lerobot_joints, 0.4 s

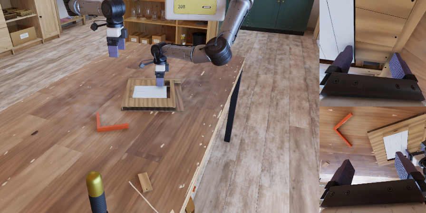R joints 59 69 -64 128 -100 94 -34, 394 -320 289, 1 0 -100, -100 0 -1, 94. L joints 50 -14 -115 98 50 -84 39, 154 -165 46, 1 0 -100, -99 -12 -1, 85. Torso joints 415. Base. Camera 1442 7 650, -85 -11 -51, -13 99 0
{"right_j1.pos": 59.2, "right_j2.pos": 68.8, "right_j3.pos": -63.6, "right_j4.pos": 128.0, "right_j5.pos": -100.4, "right_j6.pos": 94.4, "right_j7.pos": -33.6, "right_grip.pos": 100, "left_j1.pos": 50.3, "left_j2.pos": -13.6, "left_j3.pos": -115.3, "left_j4.pos": 97.9, "left_j5.pos": 49.9, "left_j6.pos": -84.3, "left_j7.pos": 39.3, "left_grip.pos": 91, "t1.pos": 414.7, "forward.pos": 0.0, "left.pos": 0.0, "turn_left.pos": 0.0}

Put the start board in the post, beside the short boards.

{"right_j1.pos": 59.2, "right_j2.pos": 68.7, "right_j3.pos": -63.6, "right_j4.pos": 128.0, "right_j5.pos": -100.4, "right_j6.pos": 94.4, "right_j7.pos": -33.6, "right_grip.pos": 100, "left_j1.pos": 54.4, "left_j2.pos": -9.3, "left_j3.pos": -110.9, "left_j4.pos": 104.7, "left_j5.pos": 52.6, "left_j6.pos": -87.4, "left_j7.pos": 40.8, "left_grip.pos": 100, "t1.pos": 414.8, "forward.pos": 0.0, "left.pos": 0.0, "turn_left.pos": 0.0}
